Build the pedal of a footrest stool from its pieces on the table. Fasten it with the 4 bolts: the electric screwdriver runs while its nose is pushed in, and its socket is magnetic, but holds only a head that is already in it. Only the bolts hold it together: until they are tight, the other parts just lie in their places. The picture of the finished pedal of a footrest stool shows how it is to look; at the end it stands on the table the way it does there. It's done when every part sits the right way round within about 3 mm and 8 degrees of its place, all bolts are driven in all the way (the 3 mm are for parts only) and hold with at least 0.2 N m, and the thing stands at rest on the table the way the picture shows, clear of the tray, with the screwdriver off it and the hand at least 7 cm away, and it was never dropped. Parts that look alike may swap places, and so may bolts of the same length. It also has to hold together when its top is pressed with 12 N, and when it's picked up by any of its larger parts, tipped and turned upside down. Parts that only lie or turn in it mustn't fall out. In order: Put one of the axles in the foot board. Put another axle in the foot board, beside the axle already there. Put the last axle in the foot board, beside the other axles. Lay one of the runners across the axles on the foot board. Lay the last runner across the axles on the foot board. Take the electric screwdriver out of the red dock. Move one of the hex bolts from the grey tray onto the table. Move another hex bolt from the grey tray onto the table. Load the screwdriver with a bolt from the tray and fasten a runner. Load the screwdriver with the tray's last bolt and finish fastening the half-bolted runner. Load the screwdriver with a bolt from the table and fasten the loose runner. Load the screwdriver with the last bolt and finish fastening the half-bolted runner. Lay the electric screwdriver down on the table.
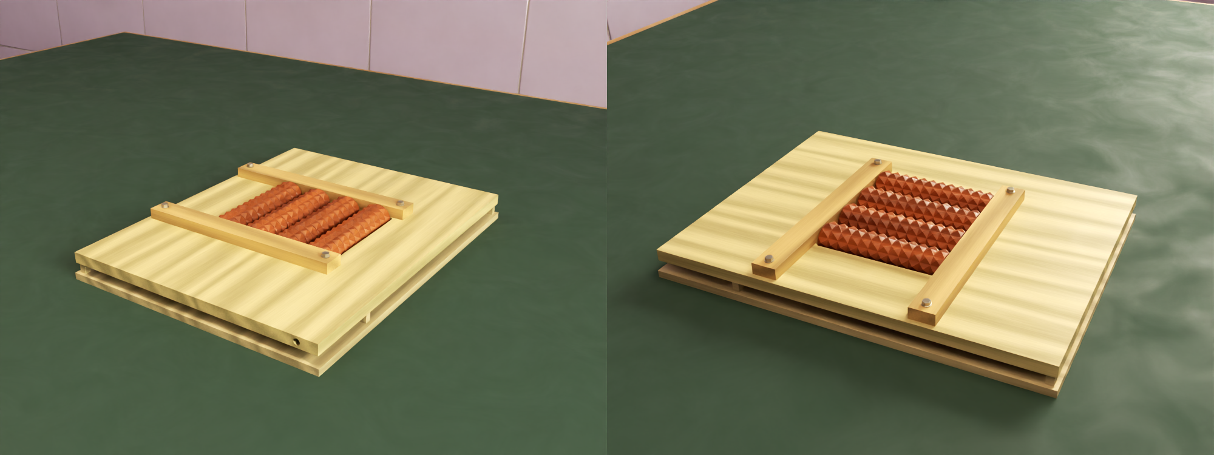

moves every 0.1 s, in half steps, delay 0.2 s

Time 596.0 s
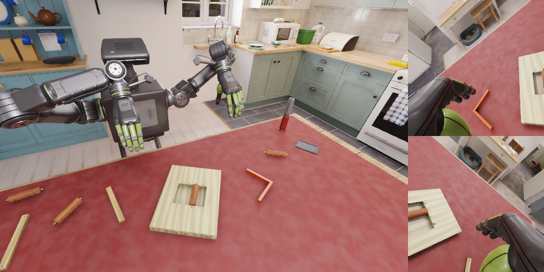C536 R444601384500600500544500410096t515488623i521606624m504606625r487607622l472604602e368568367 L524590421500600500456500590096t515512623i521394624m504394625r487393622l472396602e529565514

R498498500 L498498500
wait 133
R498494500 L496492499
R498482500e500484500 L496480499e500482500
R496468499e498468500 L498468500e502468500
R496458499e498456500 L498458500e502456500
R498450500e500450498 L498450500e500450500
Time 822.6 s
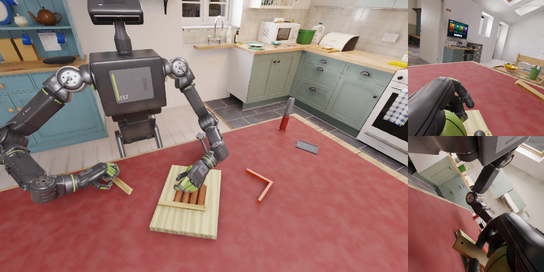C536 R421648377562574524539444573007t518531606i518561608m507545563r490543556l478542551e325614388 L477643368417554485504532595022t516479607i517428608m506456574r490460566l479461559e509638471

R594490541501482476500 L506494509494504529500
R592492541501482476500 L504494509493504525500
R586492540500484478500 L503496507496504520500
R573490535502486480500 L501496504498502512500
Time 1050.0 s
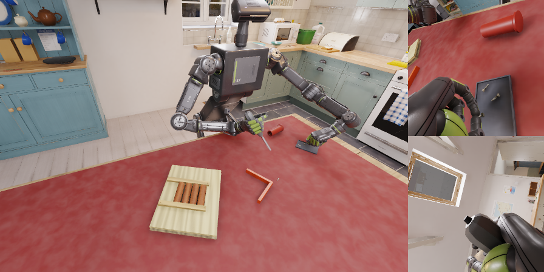C536 R570603433574435484469487406001t515539622i517568624m506543577r490538574l478536571e471633463 L658664456500600500599500489000t518459606i521446607m507455563r490457556l478458551e665611521

hold
Lt502494497
hold
hold
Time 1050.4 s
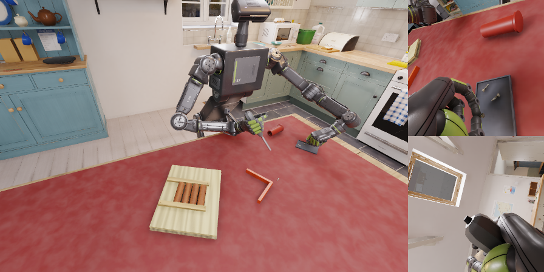C536 R570603433574435484469487406001t515539622i517568624m506543577r490538574l478536571e471633463 L658664456500600500599500489000t518459606i522447607m507455563r490457556l478458551e665611521

hold
hold
Li498508494
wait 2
Li501507495
hold
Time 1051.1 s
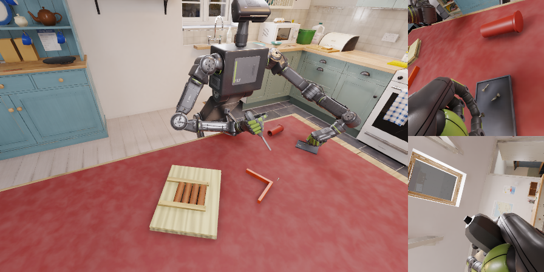C536 R570603433574435484469487406001t515539622i517568624m506543577r490538574l478536571e471633463 L658664456500600500599500489000t519459606i520447607m507455563r490457556l478458551e665611521

hold
hold
hold
hold
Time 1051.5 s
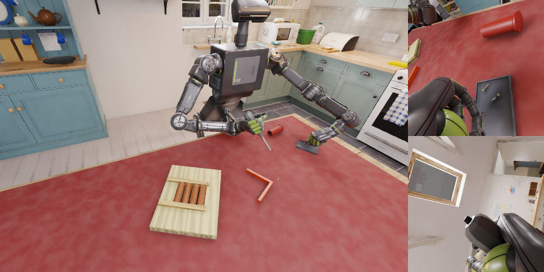C536 R570603433574435484469487406001t515539622i517568624m506543577r490538574l478536571e471633463 L658664456500600500599500489000t520459606i520447607m507455563r490457556l478458551e665611521

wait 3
L496490499500498500500
L494478499
L487470495504494503500
L476472489509488508500
L465478481512484511500t500494497
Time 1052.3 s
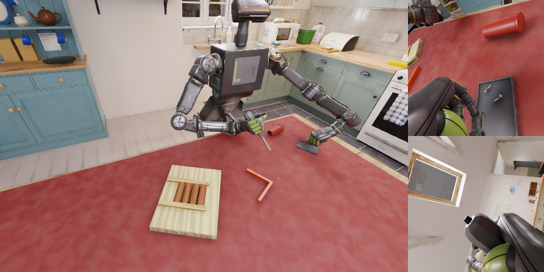C536 R571603433574435484469487406001t515539622i517568624m506543577r490538574l478536571e471633463 L657662456500600500599500490000t520459606i520447607m507455563r490457556l478458551e665610521

L456486475516478513500
L450494474517476516500
L449498471517474516500
L449496471517474516500
